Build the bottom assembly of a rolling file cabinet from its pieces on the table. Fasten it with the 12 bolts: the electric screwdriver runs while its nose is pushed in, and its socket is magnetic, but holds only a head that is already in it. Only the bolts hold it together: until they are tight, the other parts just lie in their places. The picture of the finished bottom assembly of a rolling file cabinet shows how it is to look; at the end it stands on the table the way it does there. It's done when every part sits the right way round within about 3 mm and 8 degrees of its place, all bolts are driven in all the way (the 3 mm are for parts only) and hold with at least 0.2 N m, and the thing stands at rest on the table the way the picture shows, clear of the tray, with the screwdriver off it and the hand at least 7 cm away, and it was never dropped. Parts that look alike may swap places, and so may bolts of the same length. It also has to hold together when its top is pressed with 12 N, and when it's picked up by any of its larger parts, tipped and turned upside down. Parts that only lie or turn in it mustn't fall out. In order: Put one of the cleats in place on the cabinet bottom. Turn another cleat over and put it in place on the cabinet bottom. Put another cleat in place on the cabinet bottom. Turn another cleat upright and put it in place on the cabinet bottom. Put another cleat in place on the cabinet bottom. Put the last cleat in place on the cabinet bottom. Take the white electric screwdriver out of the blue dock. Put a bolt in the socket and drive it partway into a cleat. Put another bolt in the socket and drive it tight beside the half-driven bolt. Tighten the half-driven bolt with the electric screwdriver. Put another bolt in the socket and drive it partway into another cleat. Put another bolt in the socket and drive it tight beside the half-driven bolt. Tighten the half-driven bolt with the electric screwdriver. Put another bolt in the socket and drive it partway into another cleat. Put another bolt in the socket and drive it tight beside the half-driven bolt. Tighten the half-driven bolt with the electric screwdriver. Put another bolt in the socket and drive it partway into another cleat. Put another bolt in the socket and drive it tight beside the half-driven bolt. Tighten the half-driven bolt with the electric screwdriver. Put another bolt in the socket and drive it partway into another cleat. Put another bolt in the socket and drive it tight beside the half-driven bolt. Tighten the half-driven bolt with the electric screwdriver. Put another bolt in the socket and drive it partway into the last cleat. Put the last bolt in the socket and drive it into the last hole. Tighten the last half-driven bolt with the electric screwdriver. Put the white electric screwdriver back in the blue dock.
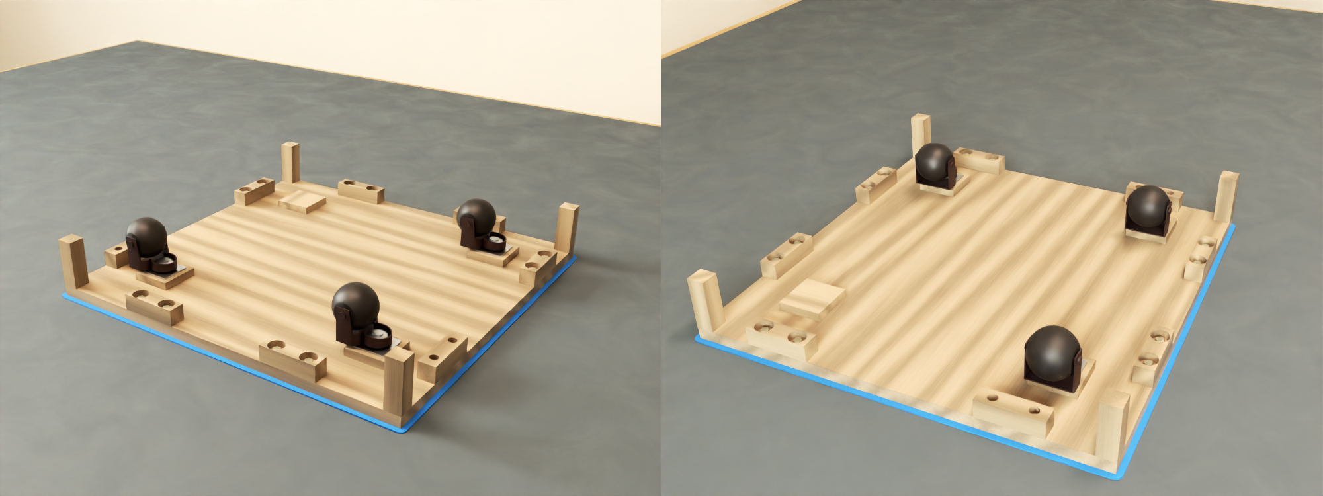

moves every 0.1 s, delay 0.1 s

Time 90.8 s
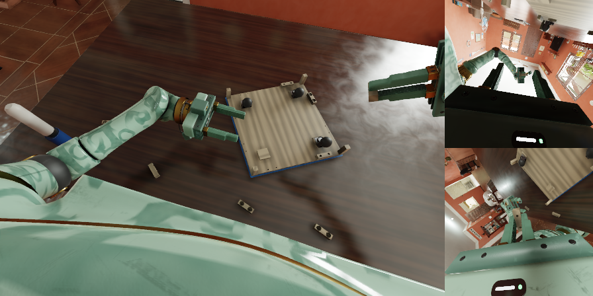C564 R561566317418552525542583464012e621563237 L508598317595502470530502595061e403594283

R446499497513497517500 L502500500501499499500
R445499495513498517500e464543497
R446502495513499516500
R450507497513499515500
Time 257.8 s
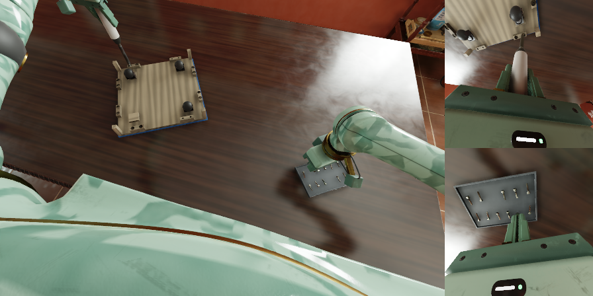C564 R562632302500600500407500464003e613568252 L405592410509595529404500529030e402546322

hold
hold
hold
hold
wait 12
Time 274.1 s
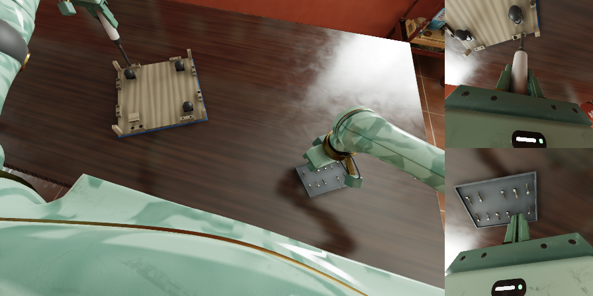C564 R562632302500600500407500464003e613568252 L405593411509595529404500529030e403547322

hold
hold
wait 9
L500499500
L500501500
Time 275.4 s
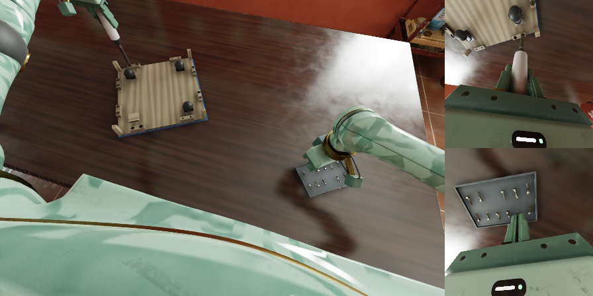C564 R562632302500600500407500464003e613568252 L405593411509595529404500529030e403547322

L500501500
L500500499
L500500499
hold
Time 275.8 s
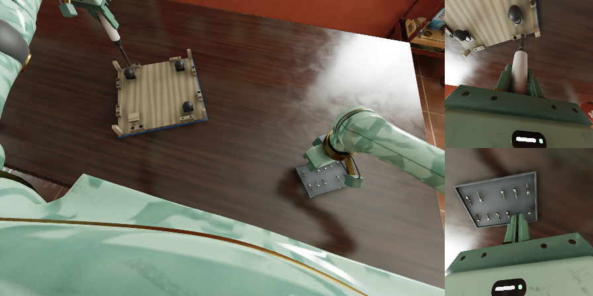C564 R562632302500600500407500464003e613568252 L405594411509595529404500529030e403547322

hold
L500499500
L499499500
L498498499
hold
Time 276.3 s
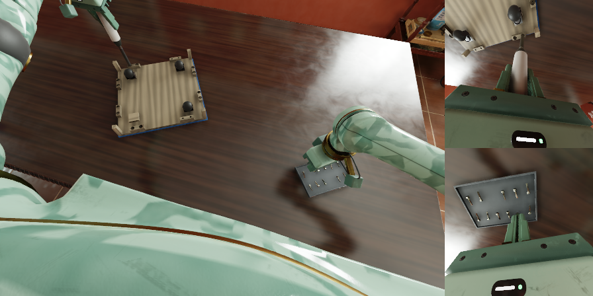C564 R562632302500600500407500464003e613568252 L405595411509595529404500529030e404547323

L499498497
L501499497
L502499497
hold
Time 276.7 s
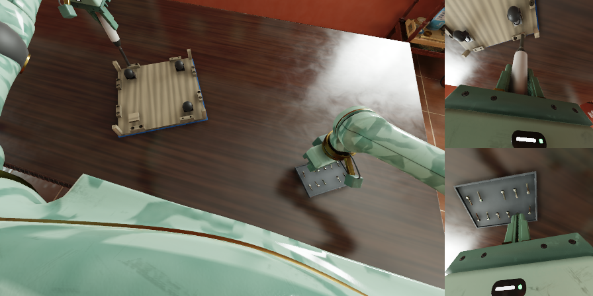C564 R562632302500600500407500464003e613568252 L404594411509595529404500529030e403547322

L502498500
L501498502
L500499502
L498499501
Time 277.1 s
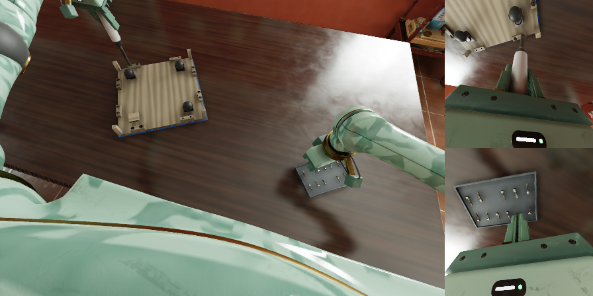C564 R562632302500600500407500464003e613568252 L405594411509595529404500529030e403547322

L498499500
L498499499
L500499498
hold
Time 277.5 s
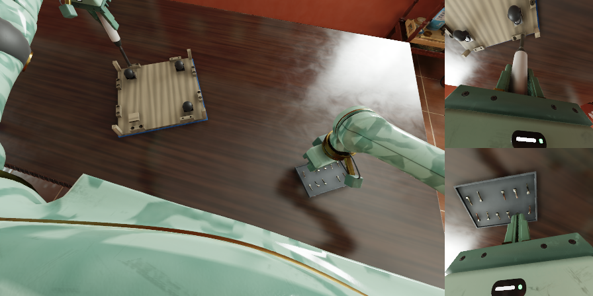C564 R562632302500600500407500464003e613568252 L404595411509595529404500529030e404547323

hold
L500499499
hold
hold
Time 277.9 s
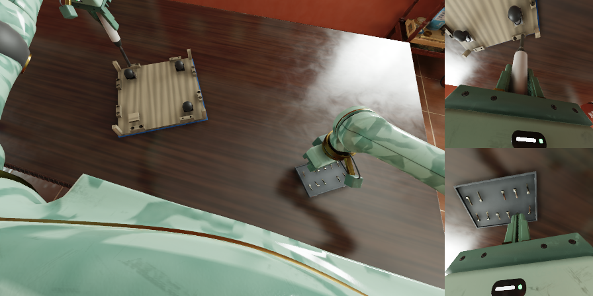C564 R562632302500600500407500464003e613568252 L405595411509595529404500529030e403547322

hold
hold
hold
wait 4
L500498499
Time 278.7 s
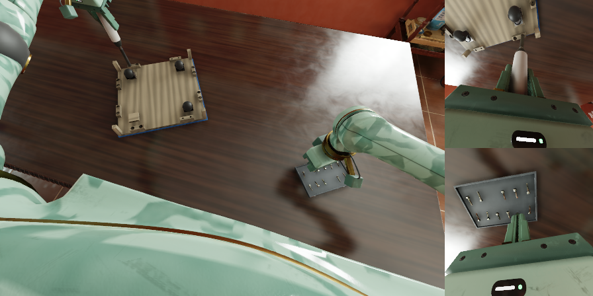C564 R562632302500600500407500464003e613568252 L405595411509595529404500529030e403547322

L500497499
L499495500
hold
L501497499
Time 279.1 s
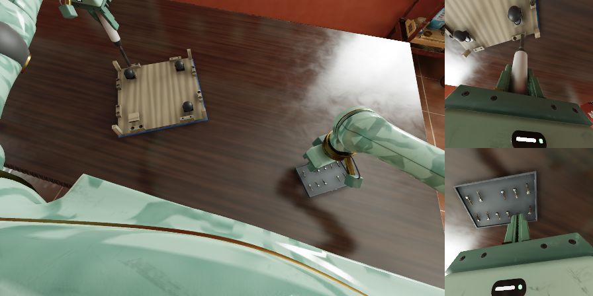C564 R562632302500600500407500464003e613568252 L405594411509595529404500529030e403547322

L501499499
L500500499
L500500499
L500500498
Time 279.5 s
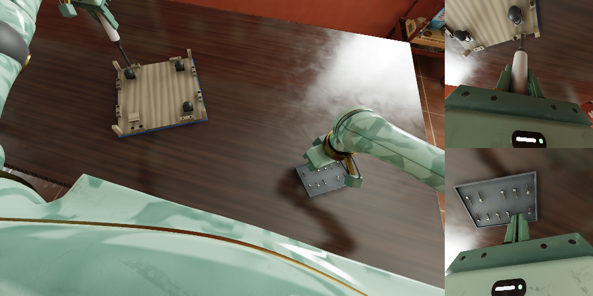C564 R562632302500600500407500464003e613568252 L405594411509595529404500529030e403547322

L499500498
L498499498
L499499498
L501499499
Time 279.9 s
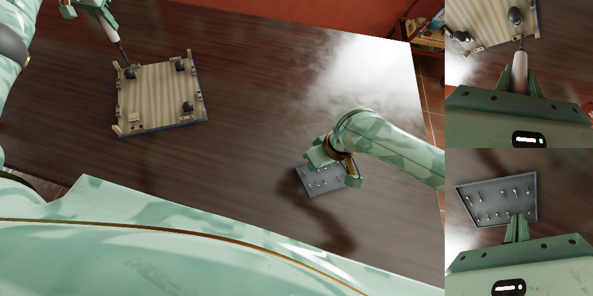C564 R562632302500600500407500464003e613568252 L404595410509595529404500529030e402548322

L502499500
L503499501
L501498502
hold
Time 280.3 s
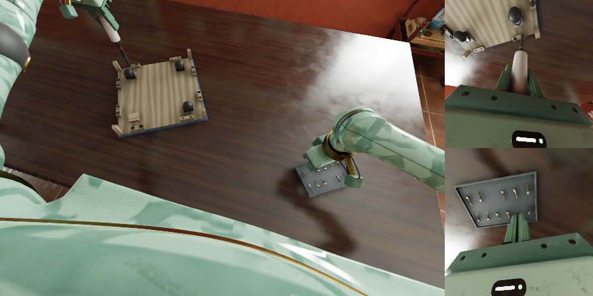C564 R562632302500600500407500464003e613568252 L405595411509595529404500529030e403547322

L498498501
L498499499
L498499498
L499499497
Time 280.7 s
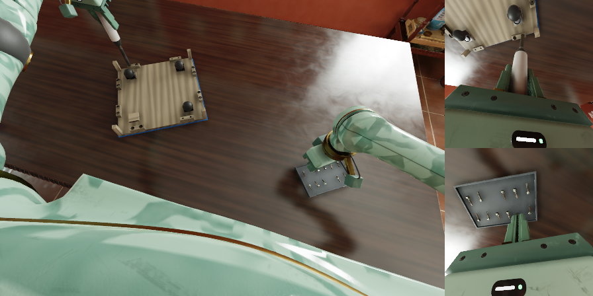C564 R562632302500600500407500464003e613568252 L404595411509595529404500529030e404547323

L501499497
L502500497
L501500499
L501500500
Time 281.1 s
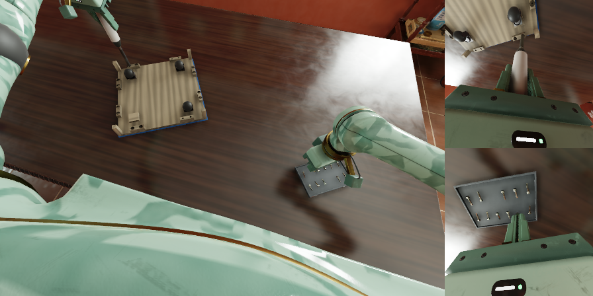C564 R562632302500600500407500464003e613568252 L405595410509595529404500529030e402548322

L501500501
hold
hold
hold
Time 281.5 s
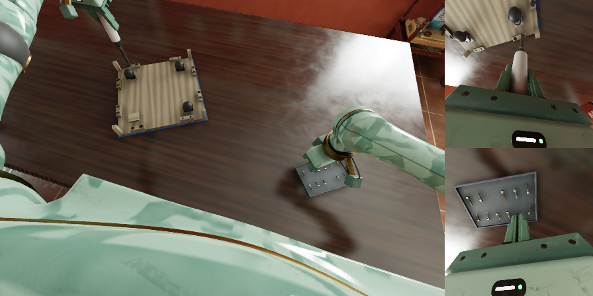C564 R562632302500600500407500464003e613568252 L405595411509595529404500529030e403547322

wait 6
L500499500
L500498500
L500497500
L500496500
L500496500
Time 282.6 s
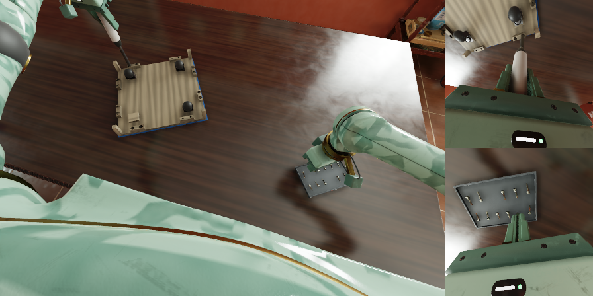C564 R562632302500600500407500464003e613568252 L405594411509595529404500529030e403547322

hold
hold
L500499500
hold
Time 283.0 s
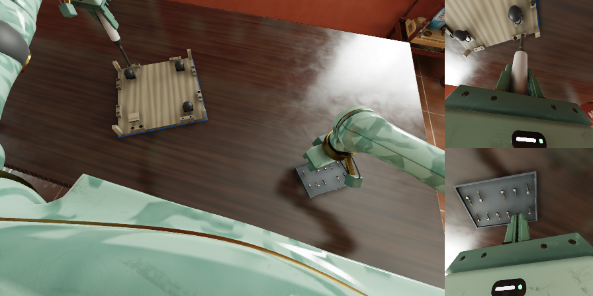C564 R562632302500600500407500464003e613568252 L405594411509595529404500529030e403547322

L501499500
L501499499
L502499498
hold
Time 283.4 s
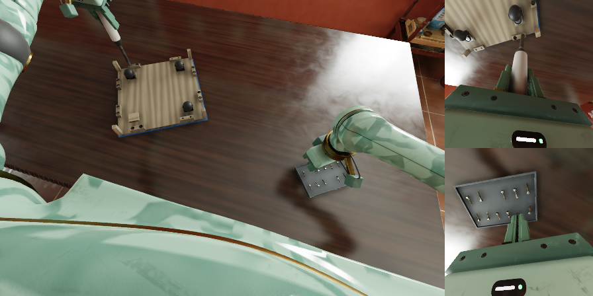C564 R562632302500600500407500464003e613568252 L405594411509595529404500529030e403547322

L500499500
hold
L498499500
hold
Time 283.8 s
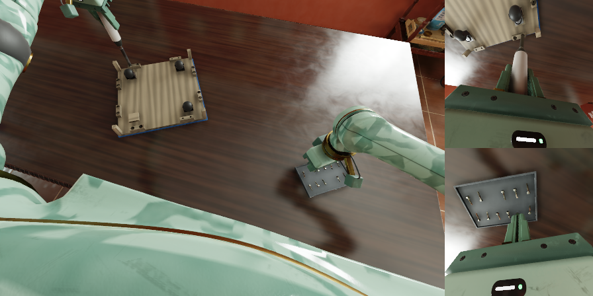C564 R562632302500600500407500464003e613568252 L405594411509595529404500529030e404547323

L498499499
L499499498
L501499497
L502499498
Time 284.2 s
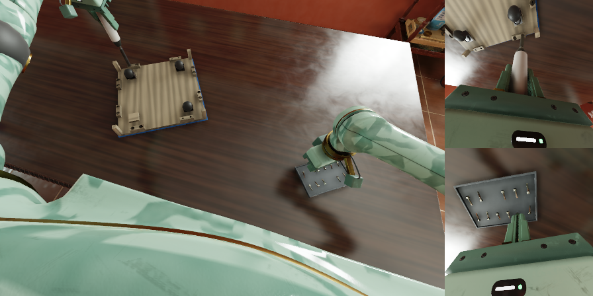C564 R562632302500600500407500464003e613568252 L405595411509595529404500529030e403547322

L502499499
L502499501
L501499501
L500499501
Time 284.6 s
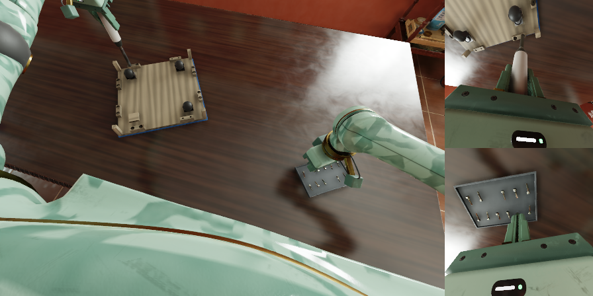C564 R562632302500600500407500464003e613568252 L405595411508595529404500529030e403548322

L499499500
L499499499
hold
L500499499
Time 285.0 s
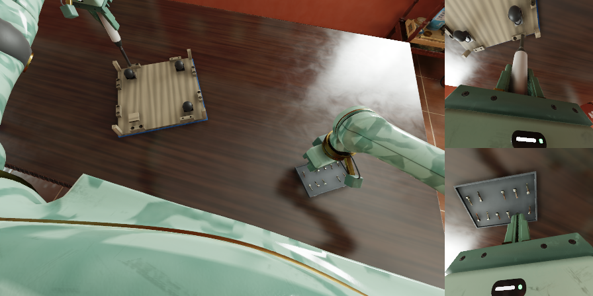C564 R562632302500600500407500464003e613568252 L405595411509595529404500529030e404547323

hold
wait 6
L500500499
L500501499
L500503499
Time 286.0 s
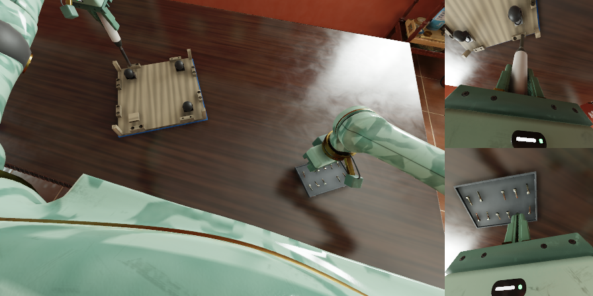C564 R562632302500600500407500464003e613568252 L405595411509595529404500529030e403547322

L500504499
hold
L499503499
hold
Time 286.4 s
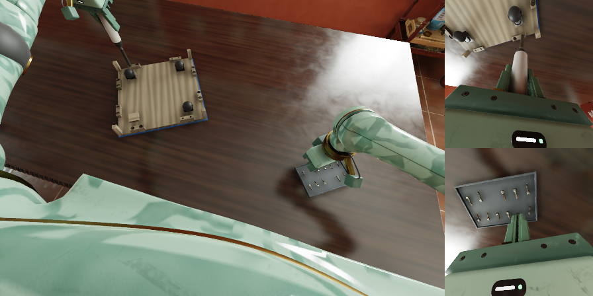C564 R562632302500600500407500464003e613568252 L405595411508595530404500529030e403548322

hold
hold
L499503500
hold
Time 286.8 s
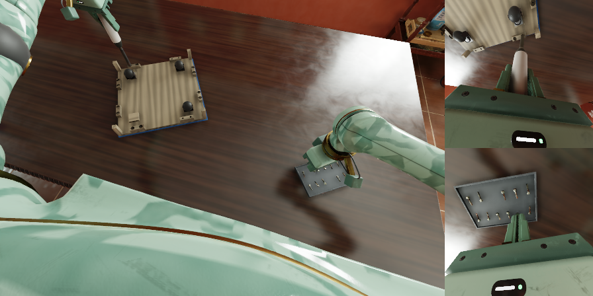C564 R562632302500600500407500464003e613568252 L405595411509595530404500529030e403548322

hold
hold
L500500499
L500498499
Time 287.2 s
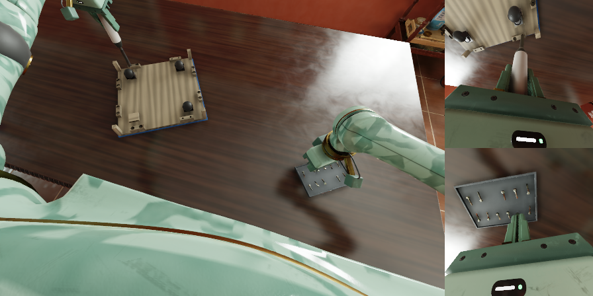C564 R562632302500600500407500464003e613568252 L405595411509595529404500529030e403548322

hold
hold
hold
hold
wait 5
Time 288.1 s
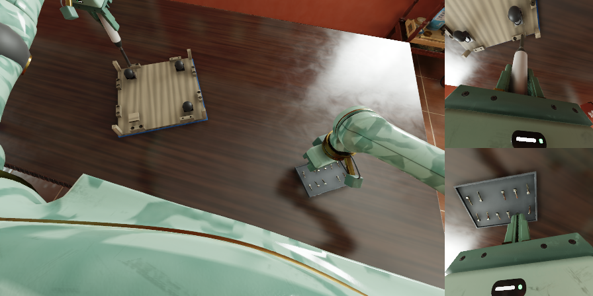C564 R562632302500600500407500464003e613568252 L405595411509595530404500529030e403548322

hold
hold
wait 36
R500498500 L500499499
R500491499 L499493499
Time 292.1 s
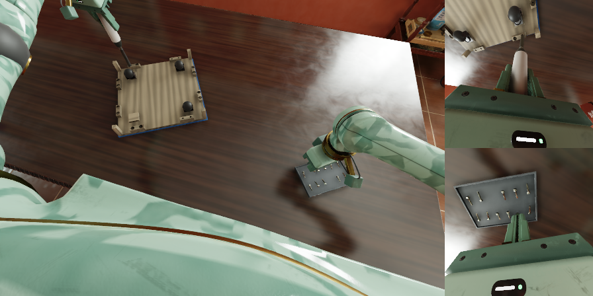C564 R562632302500600500407500464003e613568252 L405595411509595530404500529030e403548322

R499481499 L499486499
R500468499 L500478498e496489500
R500459500 L503476495
R490458504 L512479489
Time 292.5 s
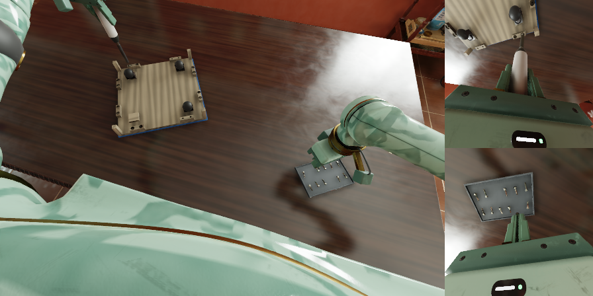C564 R562622302500600500407500464003e615564253 L405589410509595529404500529030e402546322

R478462509 L521484481
R465473513 L526488476
R457483515 L528490474
R453491518e467500537 L529490473
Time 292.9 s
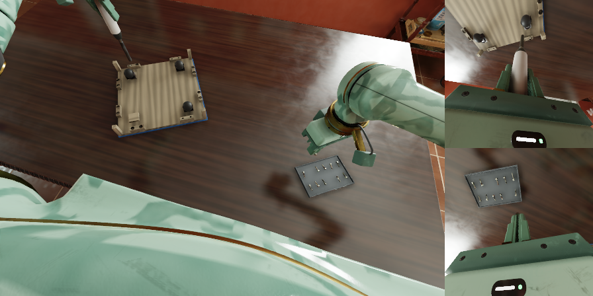C564 R551608306500600500407500464003e612556263 L414583402508595530404499529030e395547318

R453494520 L529489473
R453494520 L529488473
R452493519 L530488472
R452493520501500501500e457498527 L531489472
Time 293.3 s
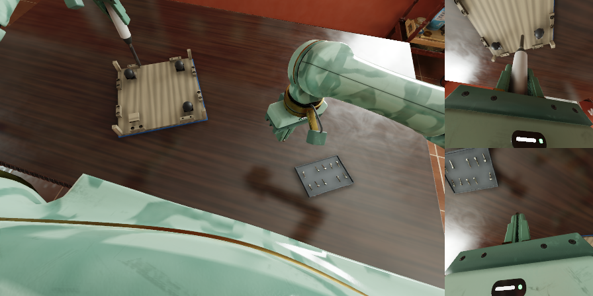C564 R531606315500600499407500464003e596555279 L426579391508595530404499529030e389547314

R452495522 L531489472
R453495522501501502500 L531488472
R454495521501503503500 L531487472
R458494518499511510500 L530487472
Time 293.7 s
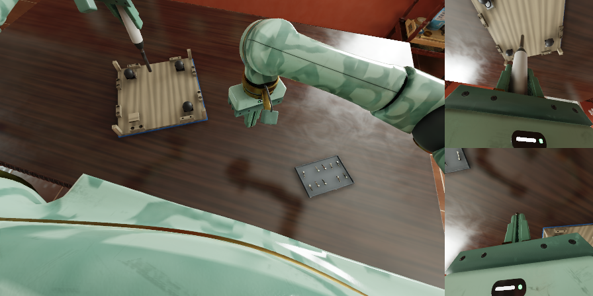C564 R511603324499600499406499465003e577553289 L438574380508595530404499529030e388545313

R465494516496520517500e485513500 L530487473
R476496512494526522500 L531487473
R485498509491528524500 L532486473
R491499506488528524500 L531486472
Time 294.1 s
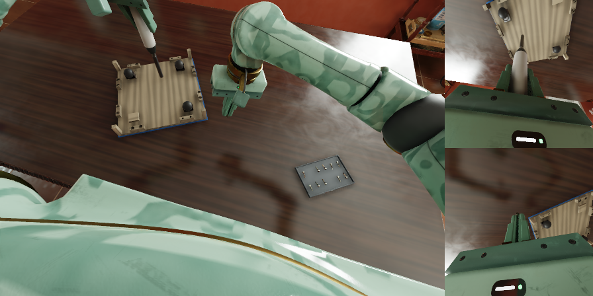C564 R497601330474597495404474494003e569556291 L451569368508595529404500529030e389542314

R494500504486527524500 L530488471
R496501503483526524500 L531489472
R497502501481524523500 L533488474
R497502500478522522500 L533488474
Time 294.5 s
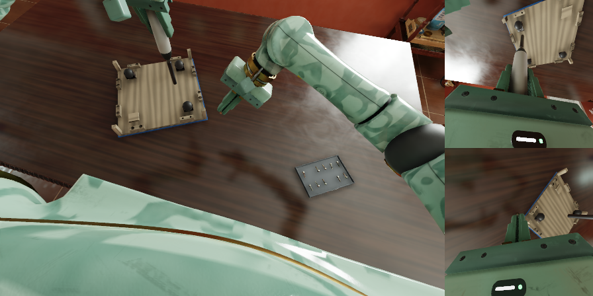C564 R494601332441580491424448538003e575566285 L464564357508595529404499529030e394538319

R496502499476521522500 L531488473
R496501499475519521500 L529487473
R495501499474516521500 L529486473
R495501499472513521500 L528487473e524484510
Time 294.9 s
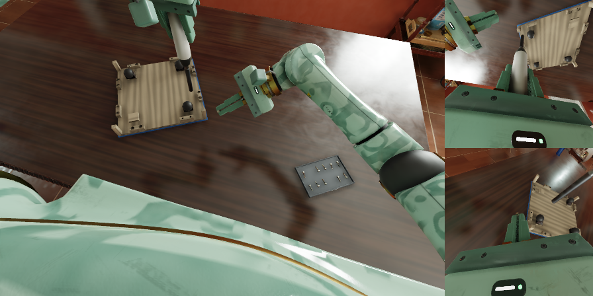C564 R493602332416554488457450575003e577576278 L476560346508595529404500529030e402531324

R494501499471512521500e486519487 L527488473
R494500498471509520500 L522490478
R495500497471506519500 L517493484
R496499498476504516500 L511495490
